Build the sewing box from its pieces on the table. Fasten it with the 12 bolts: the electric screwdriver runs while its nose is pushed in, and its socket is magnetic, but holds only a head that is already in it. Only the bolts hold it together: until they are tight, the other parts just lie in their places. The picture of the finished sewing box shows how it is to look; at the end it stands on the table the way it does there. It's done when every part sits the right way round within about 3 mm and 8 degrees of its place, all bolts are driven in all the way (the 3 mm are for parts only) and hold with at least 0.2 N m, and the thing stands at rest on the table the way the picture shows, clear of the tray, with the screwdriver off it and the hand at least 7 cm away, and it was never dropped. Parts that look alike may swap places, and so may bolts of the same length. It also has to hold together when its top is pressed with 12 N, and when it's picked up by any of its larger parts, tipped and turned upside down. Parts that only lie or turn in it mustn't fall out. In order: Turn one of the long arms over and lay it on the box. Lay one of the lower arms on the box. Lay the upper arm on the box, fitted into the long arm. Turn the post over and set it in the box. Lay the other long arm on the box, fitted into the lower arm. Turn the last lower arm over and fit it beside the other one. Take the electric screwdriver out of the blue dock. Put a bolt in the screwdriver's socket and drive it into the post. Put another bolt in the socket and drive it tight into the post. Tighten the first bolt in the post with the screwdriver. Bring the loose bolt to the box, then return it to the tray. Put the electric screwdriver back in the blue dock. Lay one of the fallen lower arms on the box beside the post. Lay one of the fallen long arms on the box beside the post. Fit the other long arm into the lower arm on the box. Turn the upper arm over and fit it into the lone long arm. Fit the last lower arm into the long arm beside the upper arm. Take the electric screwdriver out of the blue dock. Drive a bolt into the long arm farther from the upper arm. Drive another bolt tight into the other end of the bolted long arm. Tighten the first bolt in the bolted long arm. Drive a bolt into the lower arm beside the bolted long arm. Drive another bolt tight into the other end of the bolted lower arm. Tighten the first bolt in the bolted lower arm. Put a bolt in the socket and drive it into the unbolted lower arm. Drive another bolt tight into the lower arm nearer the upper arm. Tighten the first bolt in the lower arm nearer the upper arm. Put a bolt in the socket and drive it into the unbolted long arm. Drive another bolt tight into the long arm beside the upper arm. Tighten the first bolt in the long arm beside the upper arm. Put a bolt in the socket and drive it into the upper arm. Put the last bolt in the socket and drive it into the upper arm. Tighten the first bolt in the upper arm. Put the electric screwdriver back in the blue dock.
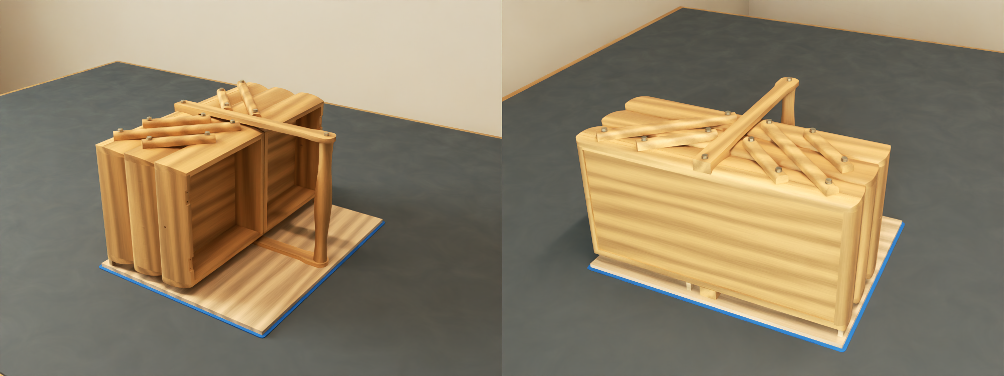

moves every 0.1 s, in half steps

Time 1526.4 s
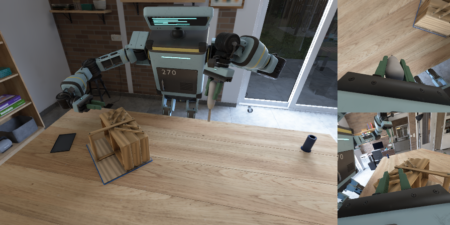C533 R418621451597503478478500403026e377600537 L546592419480597485440500580033e619572455

B500513500
B500510500
B500507500
hold
hold
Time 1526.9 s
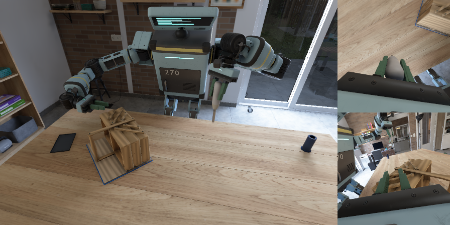C533 R422621450597503478478500403026e382600536 L550592419480597485440500580033e624572454

hold
hold
hold
hold
hold
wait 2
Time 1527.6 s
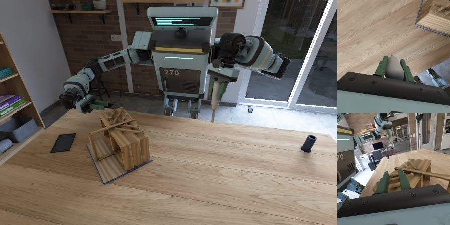C533 R421621450597503478478500403026e381600536 L549592419480597485440500580033e624572454

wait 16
L501496501
L504492501
R500496500 L514486500
R499494501 L532482502
R499492501 L557480504
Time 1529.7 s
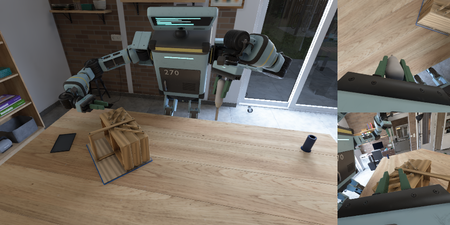C533 R421620450597503478478500403026e381599536 L554589419480597485440500580033e626571456

R496490501 L579486504
R494488503 L595492506
R493486504 L600498506
R491484503 L603504506
R489482503 L605508505
